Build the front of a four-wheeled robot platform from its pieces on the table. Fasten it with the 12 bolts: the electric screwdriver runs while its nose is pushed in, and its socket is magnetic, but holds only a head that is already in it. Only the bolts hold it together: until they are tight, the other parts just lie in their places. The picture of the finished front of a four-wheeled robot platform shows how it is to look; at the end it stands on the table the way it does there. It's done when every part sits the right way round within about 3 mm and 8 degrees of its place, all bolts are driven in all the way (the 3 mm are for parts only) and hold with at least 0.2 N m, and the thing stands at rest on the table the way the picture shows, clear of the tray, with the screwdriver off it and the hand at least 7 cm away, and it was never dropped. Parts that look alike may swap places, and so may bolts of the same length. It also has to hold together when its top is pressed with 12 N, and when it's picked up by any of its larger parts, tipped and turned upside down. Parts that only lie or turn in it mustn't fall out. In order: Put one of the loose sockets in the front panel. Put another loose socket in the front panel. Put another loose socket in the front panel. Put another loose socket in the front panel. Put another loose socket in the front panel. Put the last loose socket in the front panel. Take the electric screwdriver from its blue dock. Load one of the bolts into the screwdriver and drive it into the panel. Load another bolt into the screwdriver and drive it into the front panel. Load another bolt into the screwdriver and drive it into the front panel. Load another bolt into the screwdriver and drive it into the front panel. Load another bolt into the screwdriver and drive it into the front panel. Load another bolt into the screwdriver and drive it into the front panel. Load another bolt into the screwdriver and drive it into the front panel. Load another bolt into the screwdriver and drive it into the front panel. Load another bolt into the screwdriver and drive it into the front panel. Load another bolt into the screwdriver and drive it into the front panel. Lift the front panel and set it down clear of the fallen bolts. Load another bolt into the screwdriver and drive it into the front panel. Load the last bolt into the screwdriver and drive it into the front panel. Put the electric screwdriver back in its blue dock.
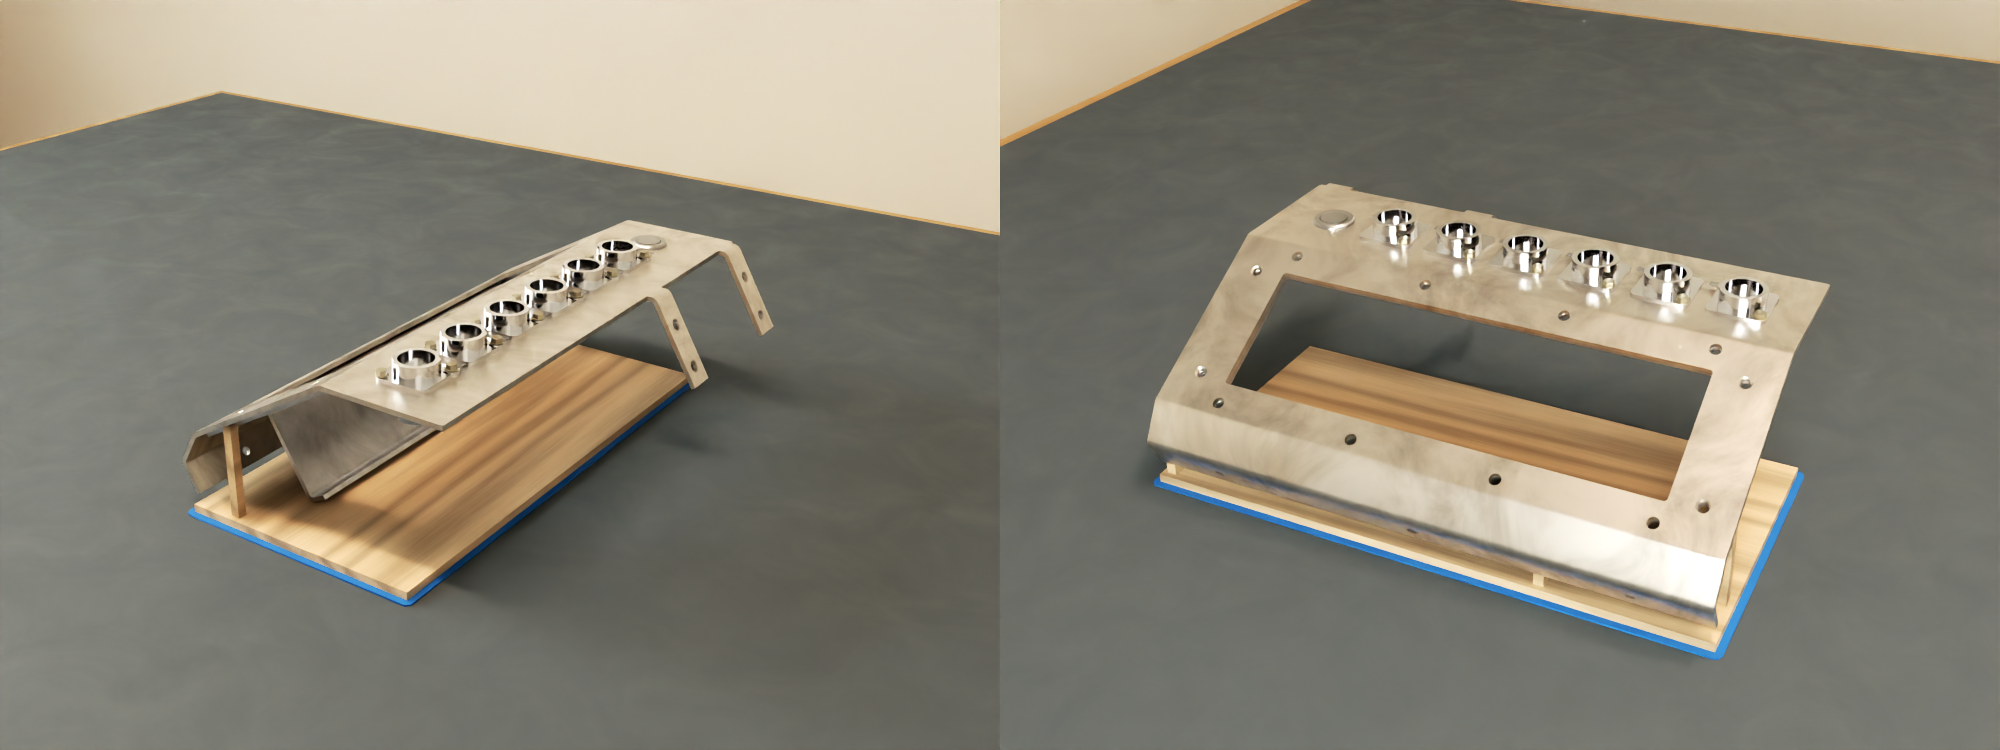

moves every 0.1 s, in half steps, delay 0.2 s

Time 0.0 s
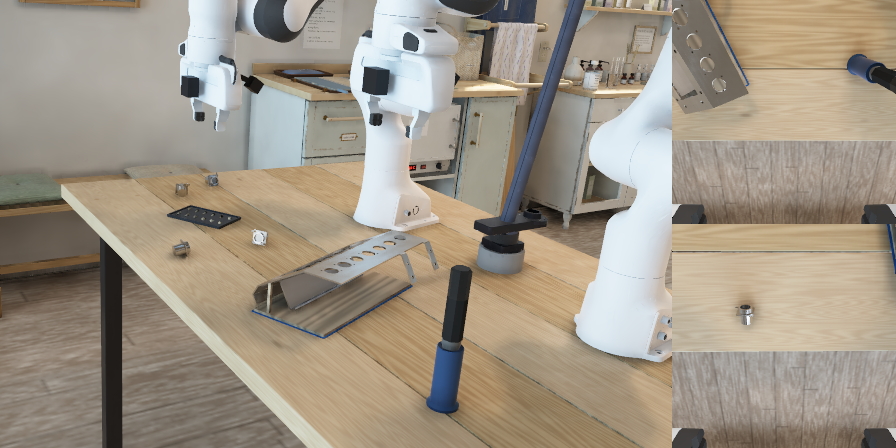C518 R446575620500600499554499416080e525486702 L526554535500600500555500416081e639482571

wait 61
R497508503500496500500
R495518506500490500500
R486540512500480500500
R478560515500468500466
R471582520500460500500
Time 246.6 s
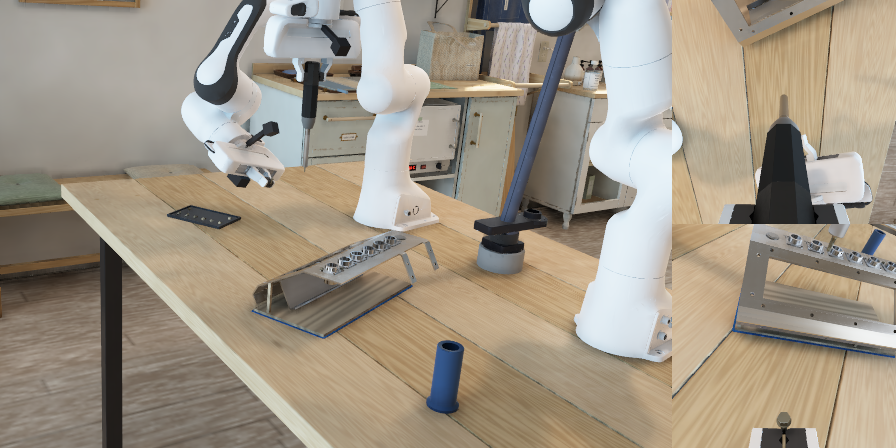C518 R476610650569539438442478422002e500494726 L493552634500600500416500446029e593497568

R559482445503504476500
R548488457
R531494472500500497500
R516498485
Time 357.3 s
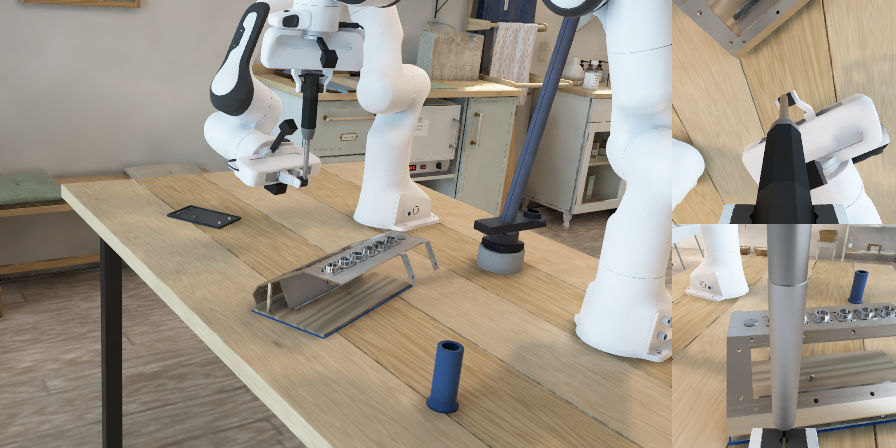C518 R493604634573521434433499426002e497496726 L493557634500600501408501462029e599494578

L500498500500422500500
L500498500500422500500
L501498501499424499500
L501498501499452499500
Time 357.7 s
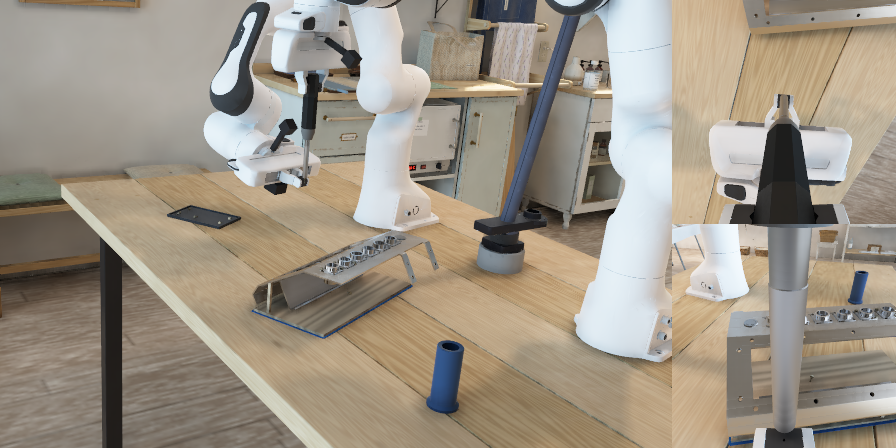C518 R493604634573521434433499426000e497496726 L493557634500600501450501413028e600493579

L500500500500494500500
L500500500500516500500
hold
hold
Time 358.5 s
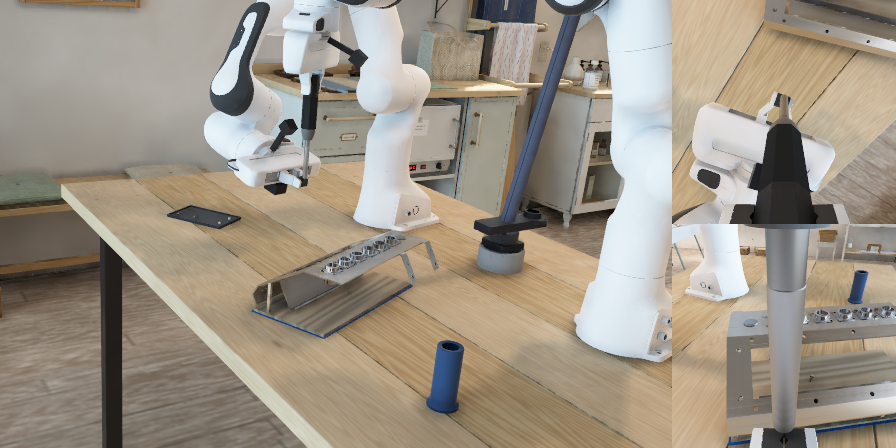C518 R493604634572521434433500426001e497496726 L493557634500600501464501407028e600493580

R500500500500500500514
R500500500500500500509
hold
hold
hold
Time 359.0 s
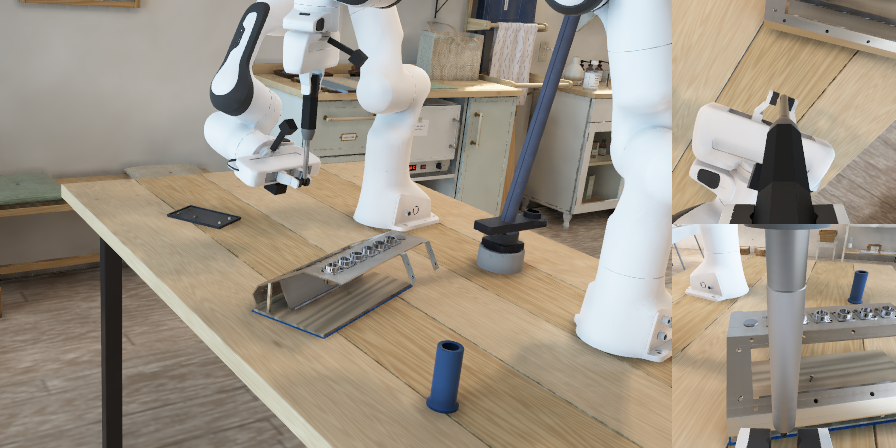C518 R493604634572521434433500426015e497496726 L493557634500600501464501407028e600493580

hold
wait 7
R499500501
R489500509 L503486497
R477500519500500503500 L505478488
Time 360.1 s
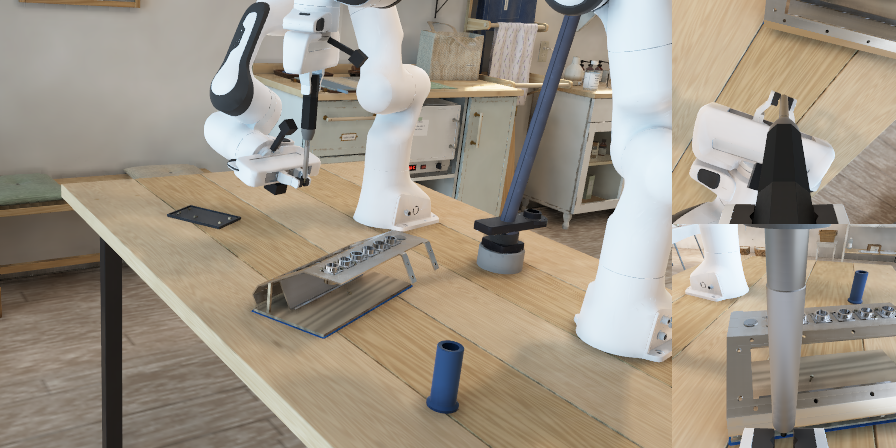C518 R493604634572521434433500426010e497496726 L493557634500600501464501407028e600493580

R459502536493498513500 L520484461
R447504549484494526500 L535502429
R448510547471486546500e502502524 L546512409
R456516539459476565500 L551516403
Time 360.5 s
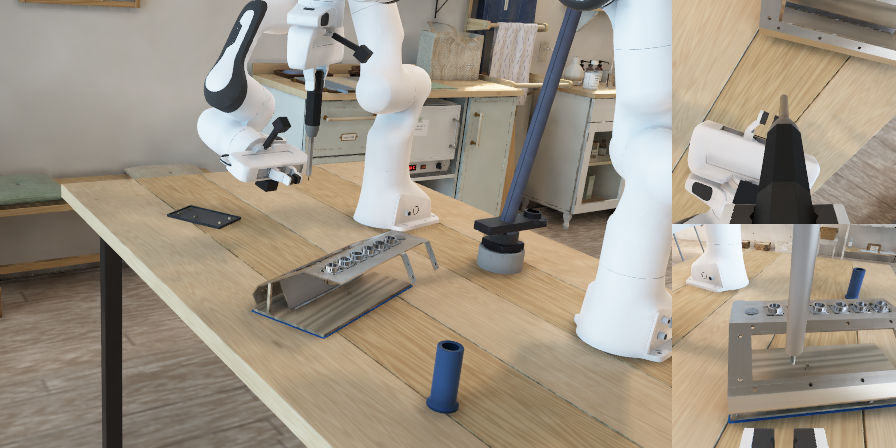C518 R487604640572523434434493425010e497496727 L496555629500600501464500407028e603492579

R462520533453470574500 L551514403
R462522533455468575500 L550514405
R465520533458464573500 L549514406
R466520531459460571500 L549516409
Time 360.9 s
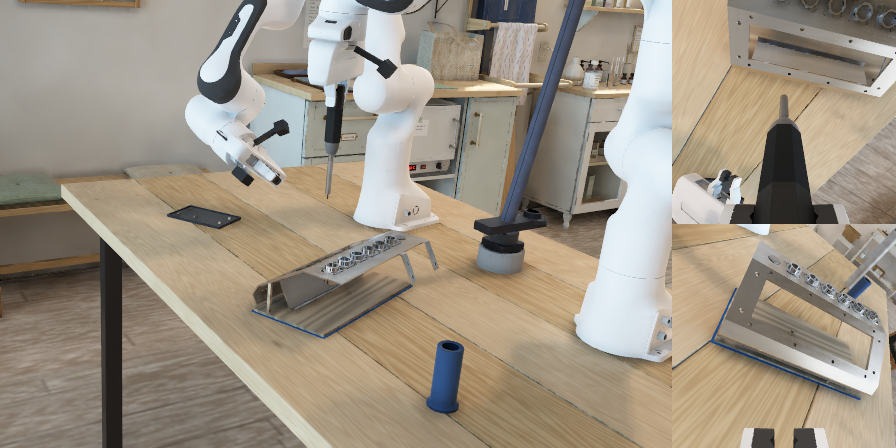C518 R477608648569537438463444426010e499495731 L506558608500600501464501407028e618485575

R466520531459458571500e510496512 L549516406
R465520533460454570500 L549518406
R466518534465450568500 L547522410
R465518533466448567500 L541528426499500501500
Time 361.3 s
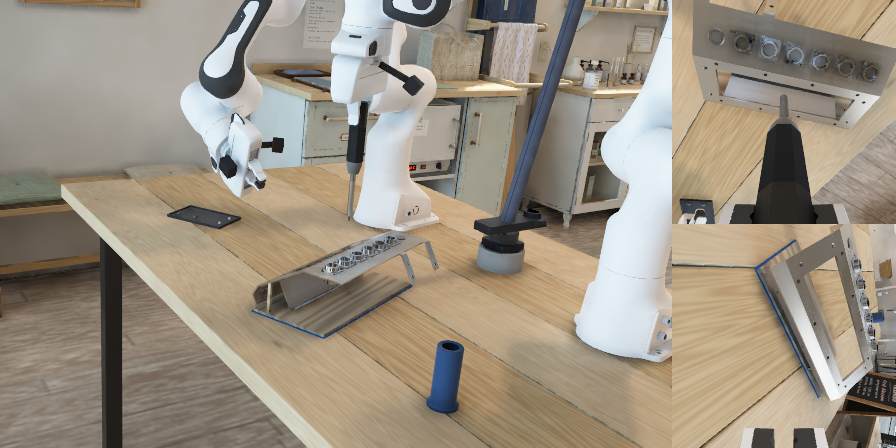C518 R469612656561556444529418451010e501495734 L518563586500600501464501407028e634482573

R466518534466444564500e504502520 L524532457
R466518534469440561500 L509530484
R466518534471438561500 L501518501
R467520532473436559500
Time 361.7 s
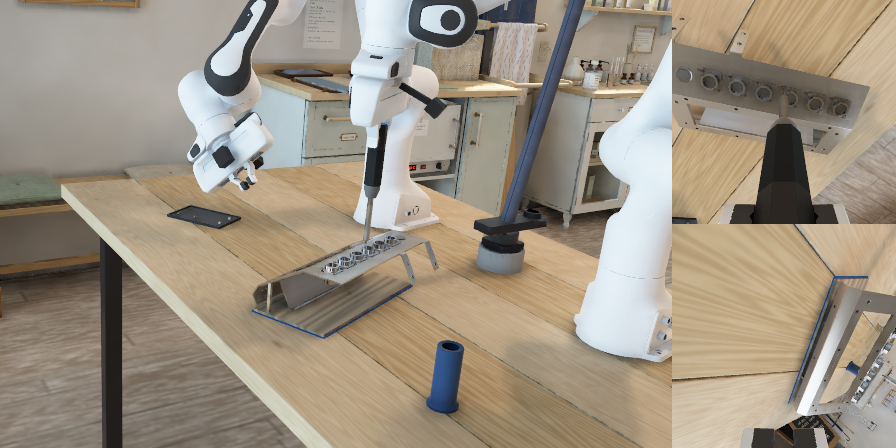C518 R461616663553570452578437494010e502495738 L524570576499600501464500407028e639482573

R466520534475432556500 L499498501
R466520534478430553500
R465518535479428552500
R466518537482426549500
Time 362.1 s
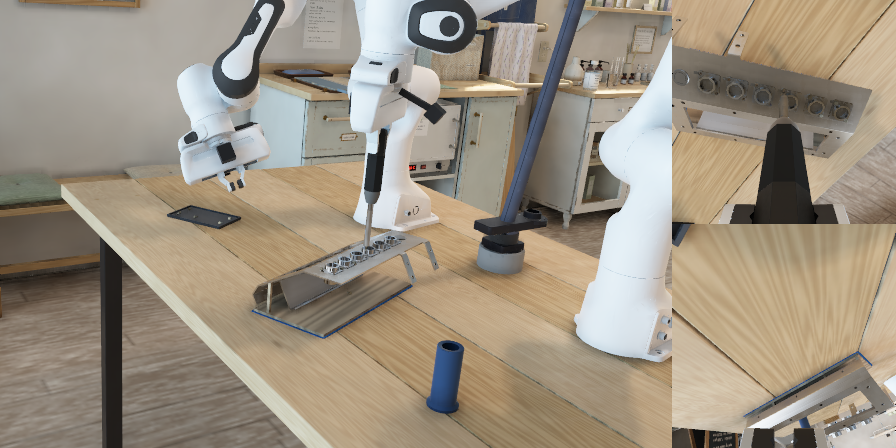C518 R455620670544581460587473540010e502496741 L524570576499600500464500407028e639482573

R466518534486424547500
R467518532489422544500
R466518534490420543500
R466520537493418540500
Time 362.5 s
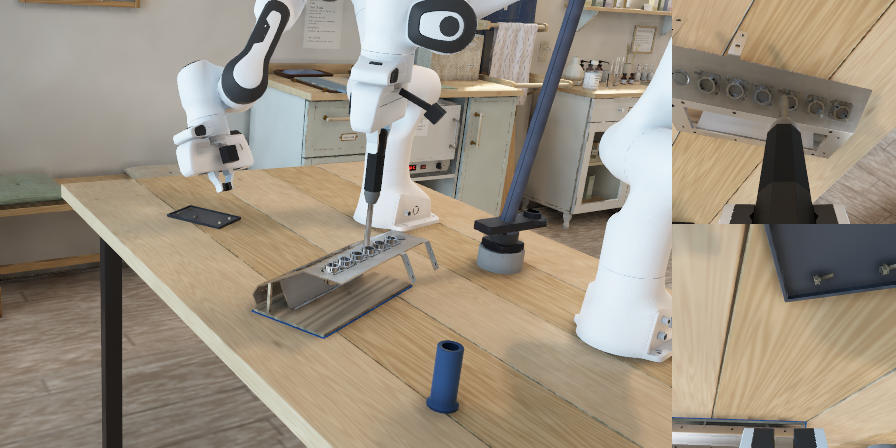C518 R447624677532590470554508584010e501498745 L524570576499600500464500407028e639482573

R466520537496416537500
R467518535499416534500
R466516534503416532500
R466516534505414530500
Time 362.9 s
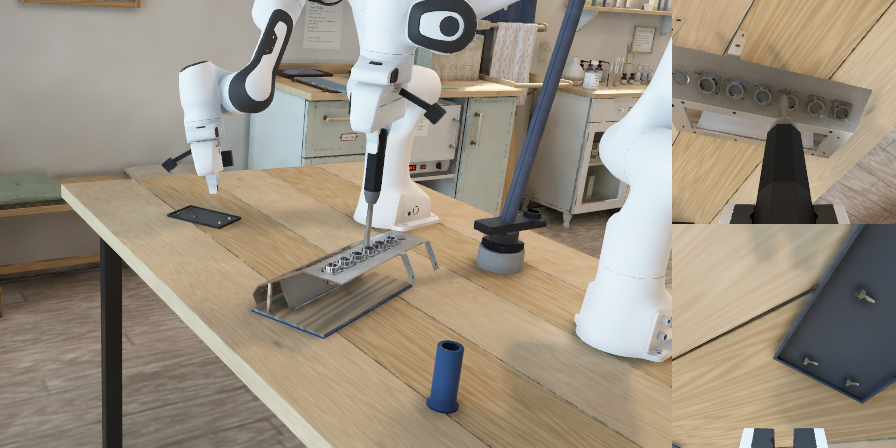C518 R440628684519596482491520598010e499500748 L524570576499600500464500407028e639482573

R466516534508412527500
R469520534509416522500
R476534526509436517500
R487550518507460510500
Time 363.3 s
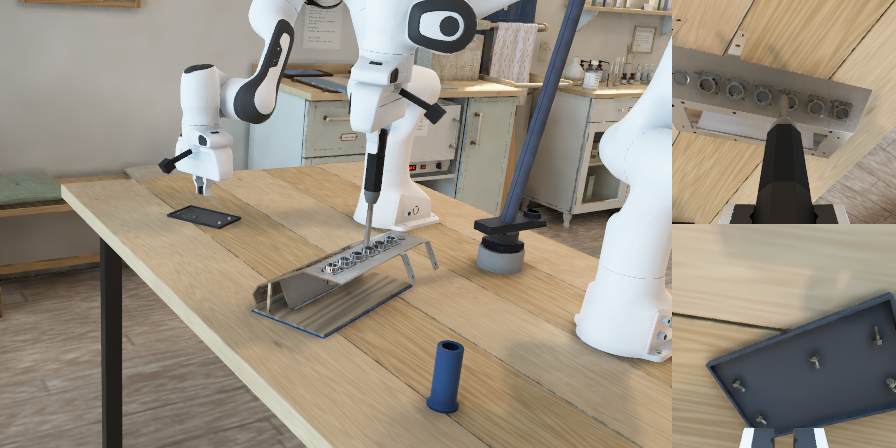C518 R432632693505600496425506565010e496503750 L524570576499600500464500407028e639482573

R496550507504482504500
R499538504
R500520503
R500506500
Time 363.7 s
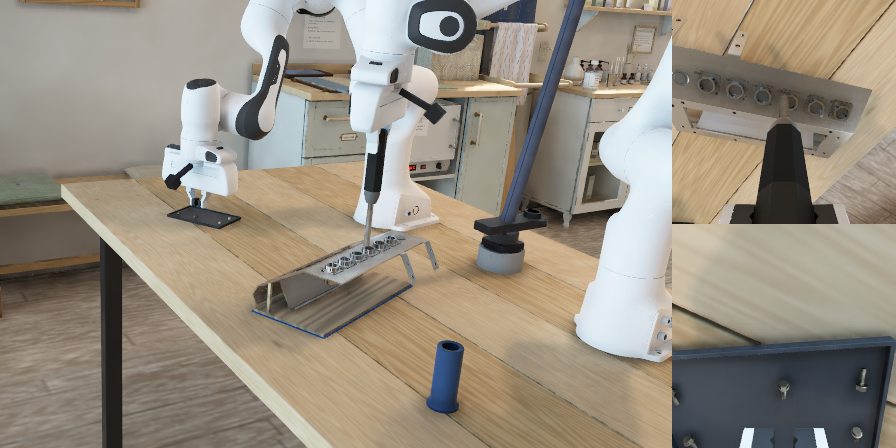C518 R430640695501600500413501550010e491508751 L524570576499600500464500407028e639482573

hold
hold
hold
hold
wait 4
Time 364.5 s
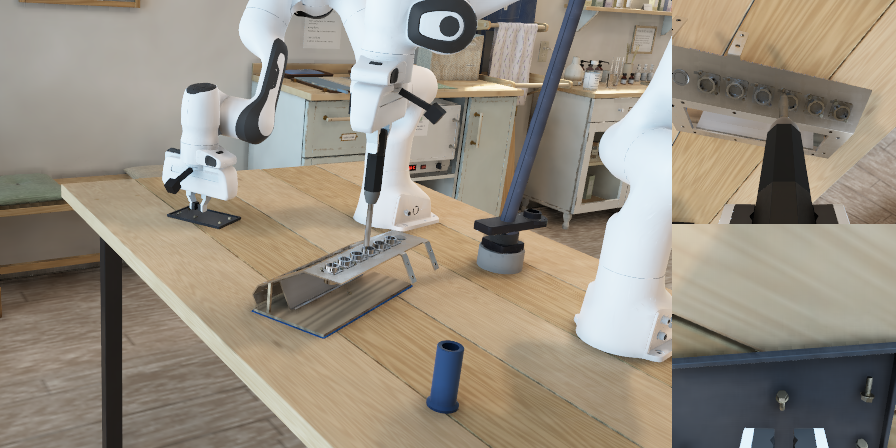C518 R430642695501600500414501550010e490509751 L524570576499600500464500407028e639482573

hold
R500502500 L500502500
R500504500499500501500 L503506500
R501508499 L503510500
R501508499 L503510500
R500506500501498501500 L500508500
L500504500
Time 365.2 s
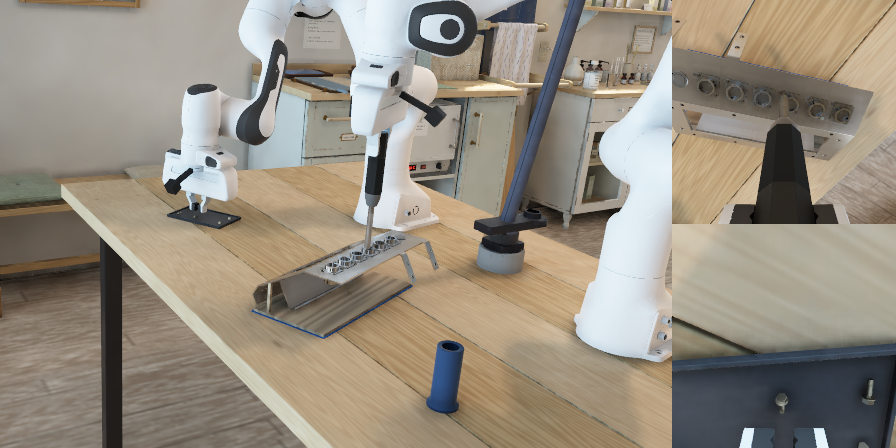C518 R430643695500600499414500551010e489510751 L524572576499600500464500407028e638482573

R500502500
hold
hold
hold
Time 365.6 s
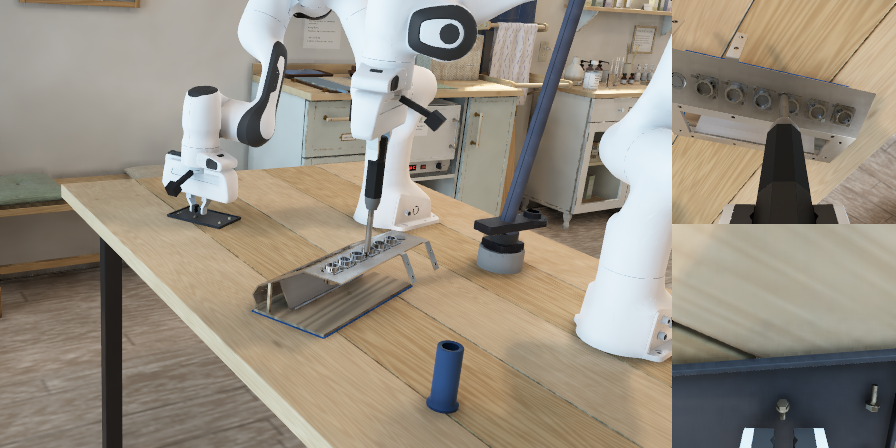C518 R430644695499600500413499550010e489510750 L524573576499600500464500407028e638482572

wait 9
R500502500 L500500500
L500502500
R499504499499500499500 L501504501
R499504499
hold
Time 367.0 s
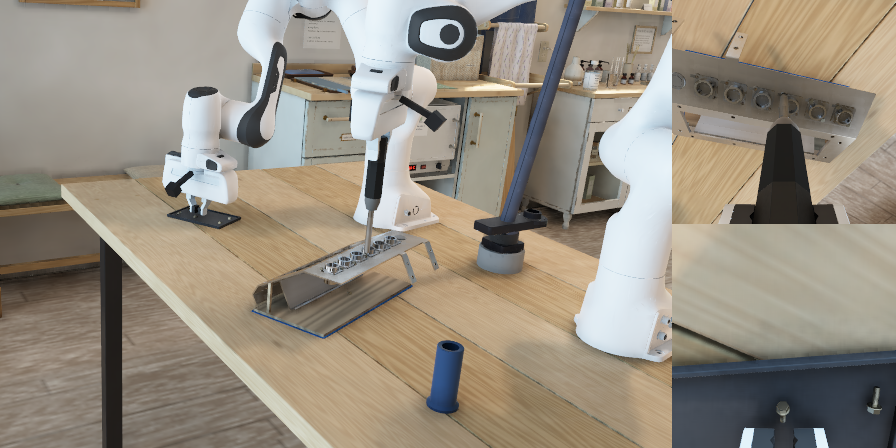C518 R430644695499600500413500550010e488510750 L524574576499600500464500407028e638482572

R501502499 L500500500
hold
hold
hold
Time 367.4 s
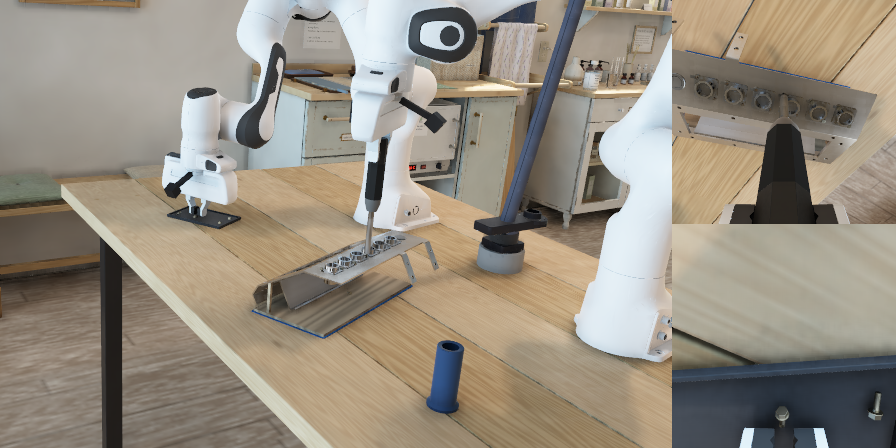C518 R430645695500600499413500550010e488511751 L524574576499600500464500407028e638482572

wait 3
R500500500500502500500
L497500500
R499502501 L497504500
L500506500
hold
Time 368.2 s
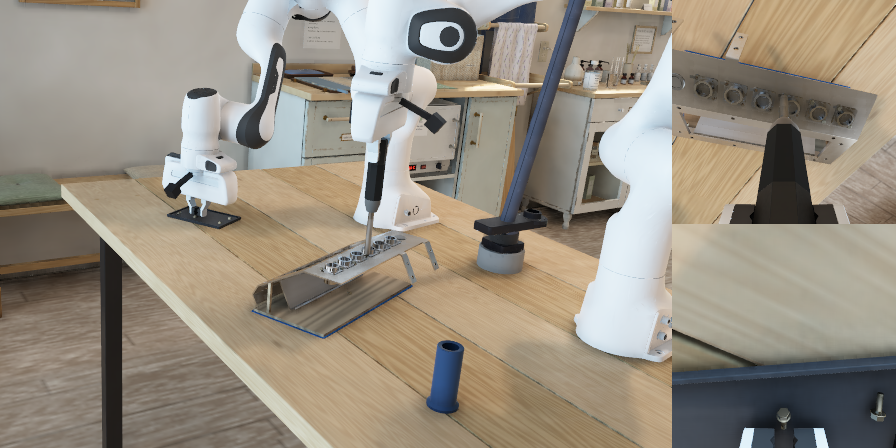C518 R430645695500600499414500551010e488511751 L524574576499600500464500407028e637482572

R500500500
hold
R501502501
hold
hold
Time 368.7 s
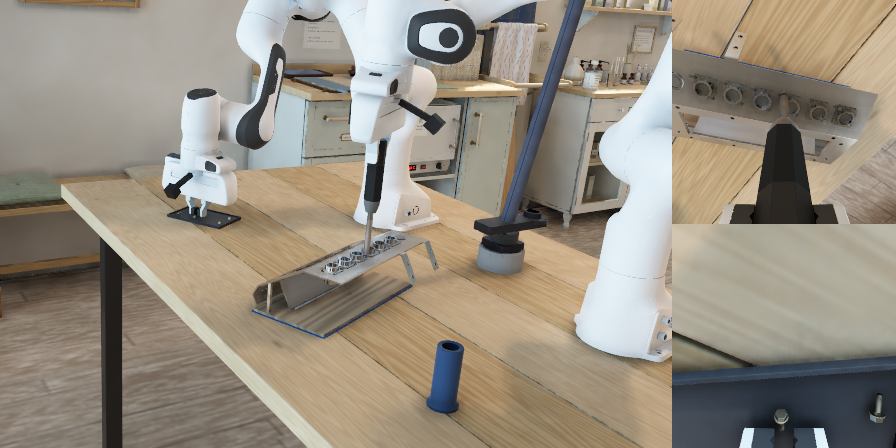C518 R430645695500600499414500551010e488511751 L524575576499600500464500407028e637482572

hold
R499502499
hold
hold
hold
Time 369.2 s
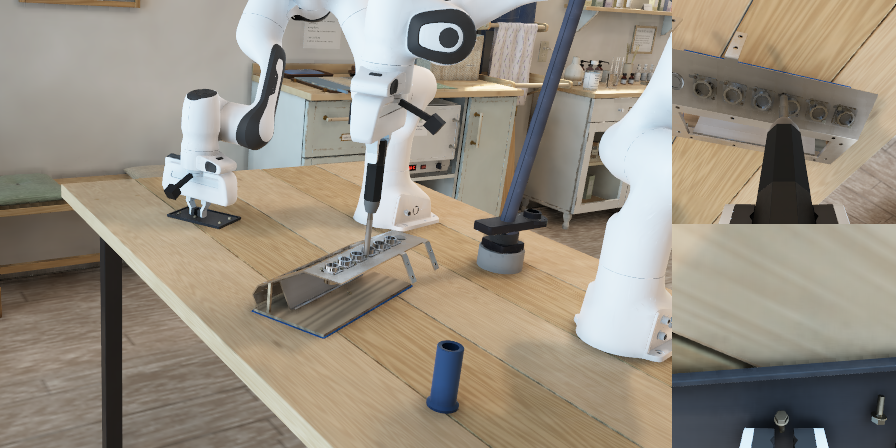C518 R430646695500600499414500551010e487512751 L524575576499600500464500407028e637482572

R501500501
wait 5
L500506500
L501510499
L503512500
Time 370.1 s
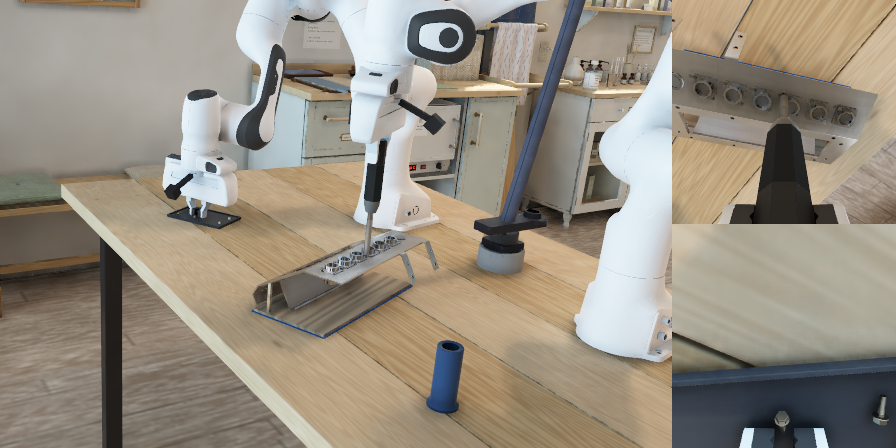C518 R430646695500600499414500551010e487512751 L524575576499600500464500407028e637482572

L503510500
hold
hold
L500508500
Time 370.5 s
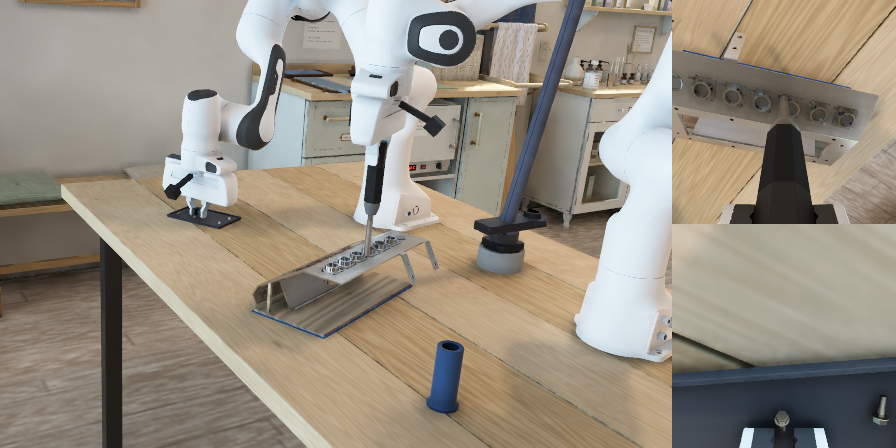C518 R430646695500600499414500551010e487512751 L524576576499600500464500407028e637482572

hold
hold
L501510499
hold
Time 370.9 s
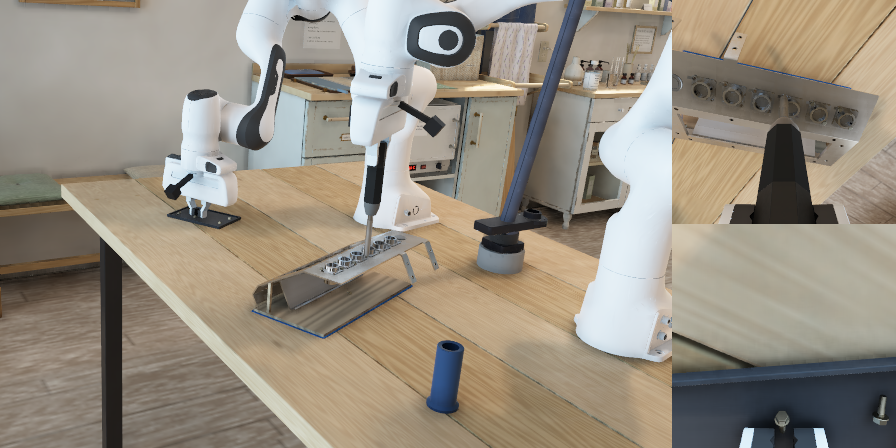C518 R430646695500600499414500551010e487512751 L524576576499600500464500407028e637482572

L503512500
L501512501
hold
L500512500
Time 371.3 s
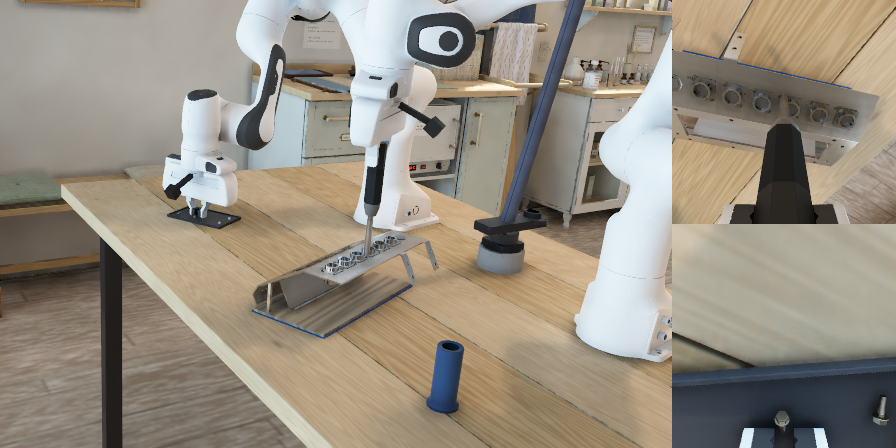C518 R430646695500600499414500551010e487512751 L524576576499600501464500407028e637482572

hold
hold
L503514500
hold
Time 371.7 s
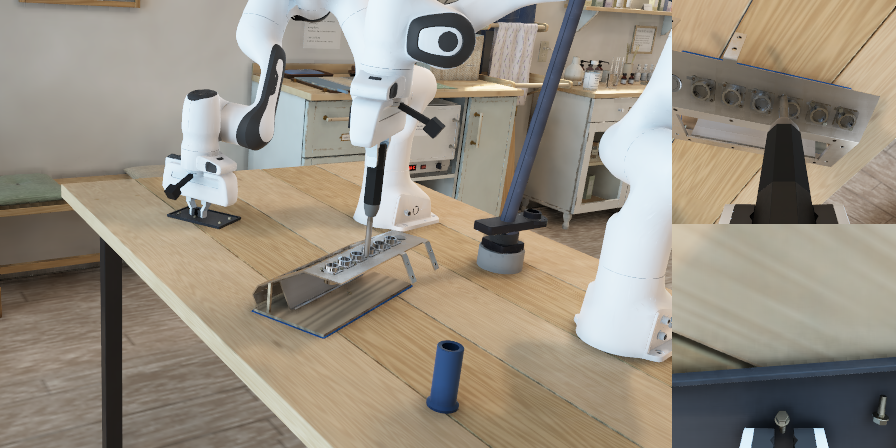C518 R430646695500600499414500551010e487512751 L524576576499600500464500407028e636482572

hold
R499502499
hold
L500512500
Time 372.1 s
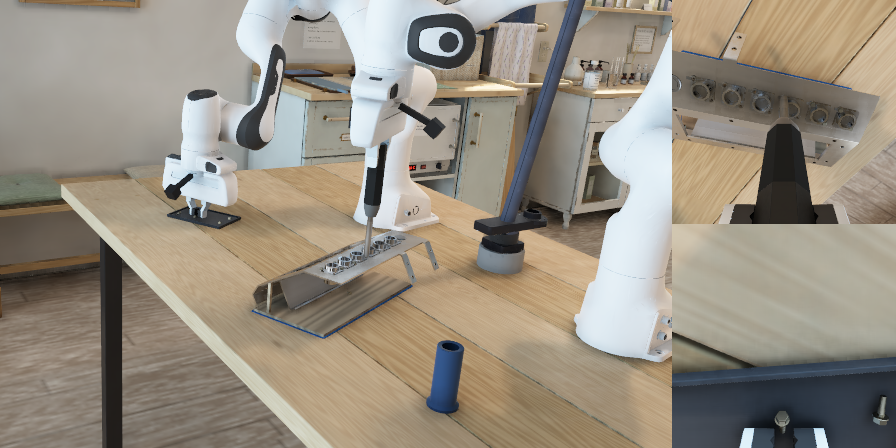C518 R430646695500600499414500551010e487512751 L524577576499600500464500407028e637482572

hold
hold
L501514499
hold
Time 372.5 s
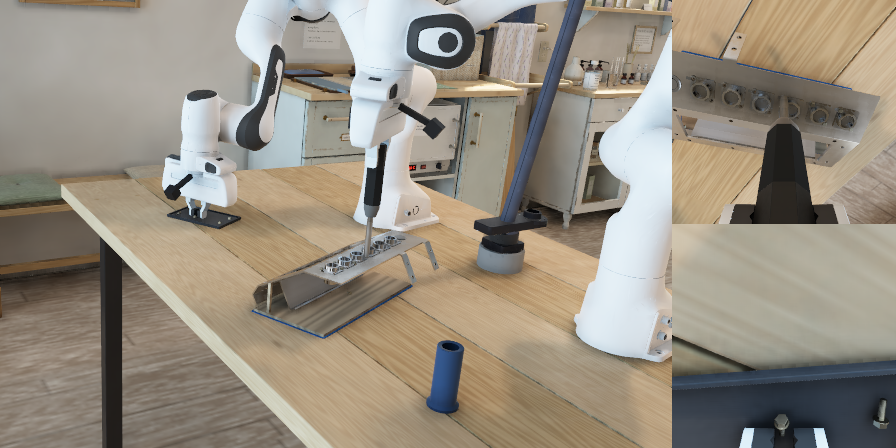C518 R430646695500600499414500551010e487512751 L524577576499600500464500407028e636482572

R500500500500500500490
hold
hold
hold
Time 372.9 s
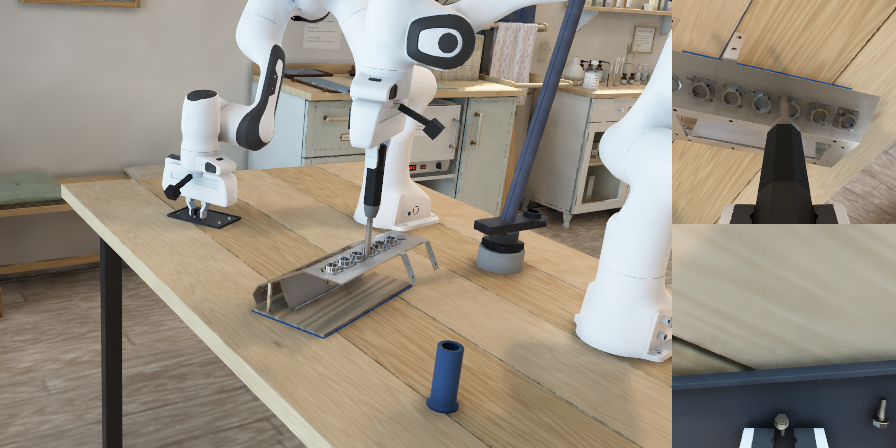C518 R430646695500600499414500551010e487512751 L524577576499600501464500407028e636482572

L501514501
hold
hold
hold
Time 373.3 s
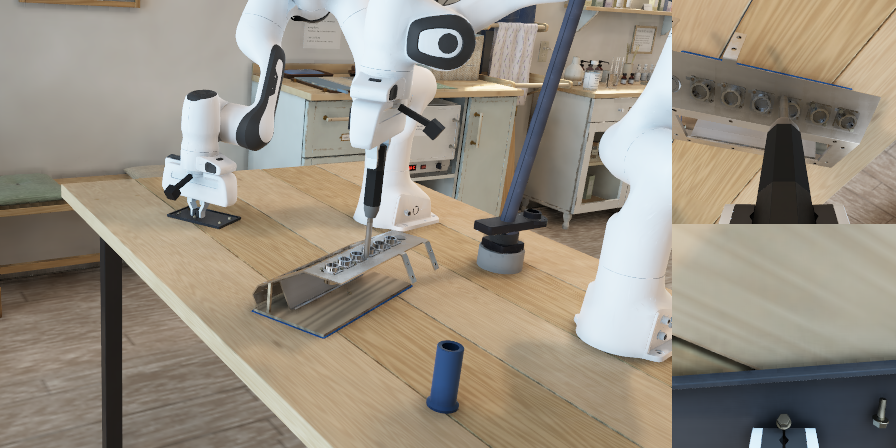C518 R430646695500600499414500551002e487512751 L524577576499600500464500407028e636482572

hold
hold
R500496500
R500484500 L501510499
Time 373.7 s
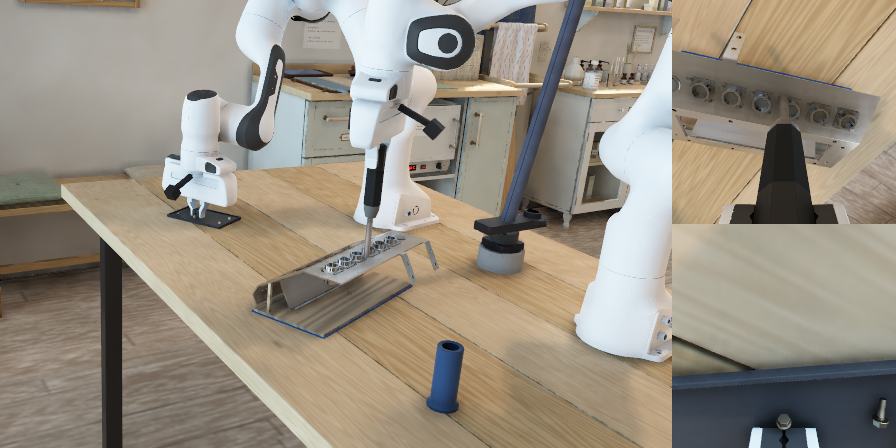C518 R430646695500600499414500551002e487512751 L524577576499600500464500407028e636482572

R501468499500504500500 L501504499
R508452491497522494500e531470502 L501496499
R516444485494542489500 L500488500
R526456475491564483500 L503480500
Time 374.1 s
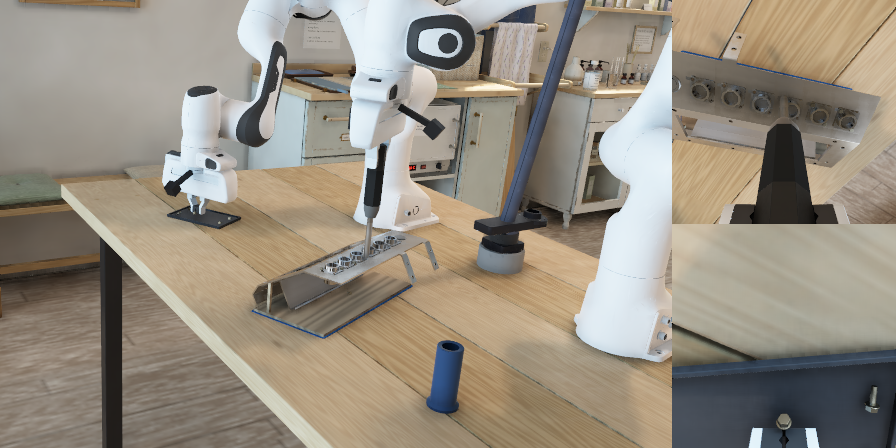C518 R430643695500600499414500552002e489509750 L524577576499600501464500407028e636482572

R530472468491580478500 L501468501
R534482466493588472500 L497462506
R533480465495588470500 L492468512
R534480463499586469500 L485472525
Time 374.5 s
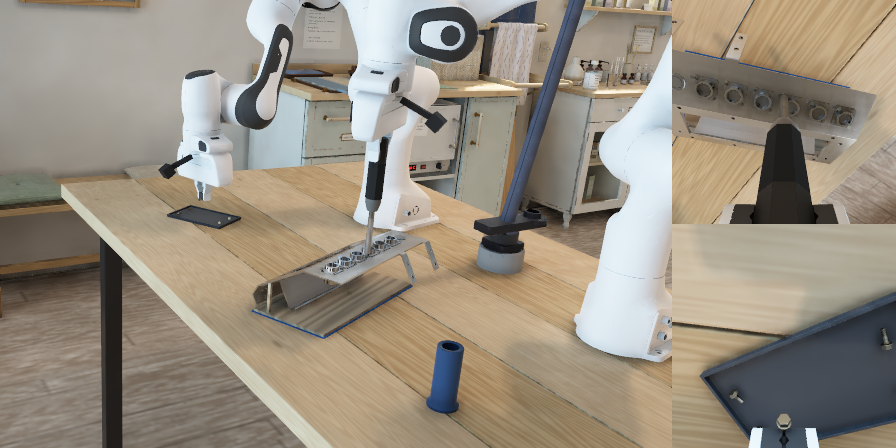C518 R435633690509599491446512583002e495504750 L525573576499600500464500407028e638482573

R535482465501584466500 L480478536
R534480463504582463500 L478482545
R534480463507582460500 L476482546
R535478465510580457500 L474480546
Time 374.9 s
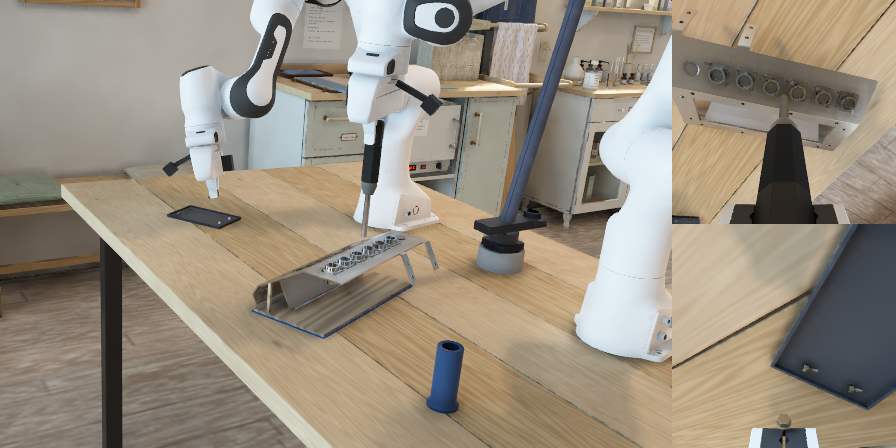C518 R442629682522595479512518598002e498501748 L522567581499600500464500407028e637482573

R535480465511578456500 L473482544
R535480465514576453500 L475484545
R535482465516574450500 L477484549
R533480468521572448500 L476482546
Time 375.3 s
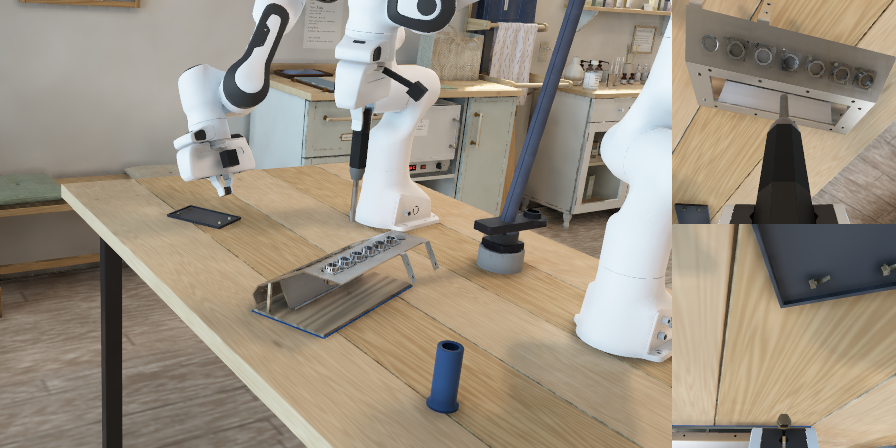C518 R451625674536587466574495567002e500498744 L516563591499600500464500407028e631483573

R531480469523570445500 L475482545
R531480469525568444500 L475482542
R533482468526566442500 L475482545
R534482466529562439500 L476482546
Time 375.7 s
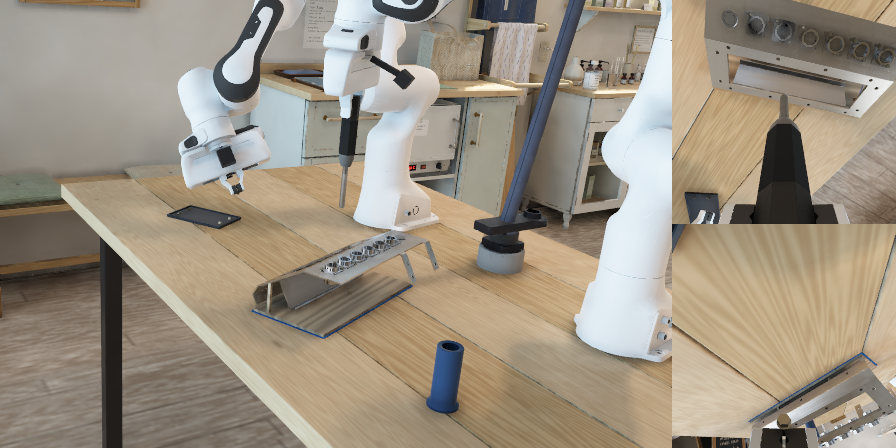C518 R458620667548576457588455517002e500496739 L511560601499600500464500407028e625484574

R535482467531558436500 L476484546
R533480470534556436500e495500487 L476482543
R533480470536554435500 L476482543
R533480468537550433500 L476482546
